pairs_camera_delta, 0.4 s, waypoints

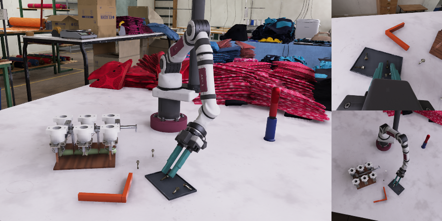R 10 191 957, -56 78 -28, -68 -24 69, 21. Camera 495, 3 -95 -30

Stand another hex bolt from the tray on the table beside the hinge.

position x=-3 y=+8 z=+0 rotation rx=+0.0 ry=-0.1 rz=+0.0
